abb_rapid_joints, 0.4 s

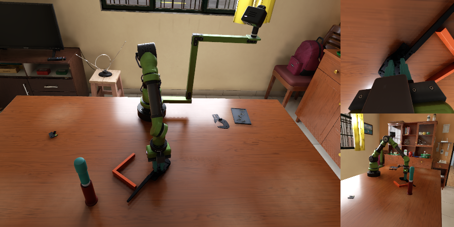R joints 6 35 13 103 -24 50 -13, 426 38 30, 0 0 -100, 23 -97 0, 18. Camera 1037 26 797, -79 7 -61, 4 100 5
MoveAbsJ [5.5,34.8,13.4,103.2,-24.0,50.1,-12.9], vmax, fine, tool0;
g_MoveTo 18.3;

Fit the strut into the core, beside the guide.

MoveAbsJ [5.5,34.9,13.4,103.2,-24.0,50.0,-12.9], vmax, fine, tool0;
g_MoveTo 33.3;
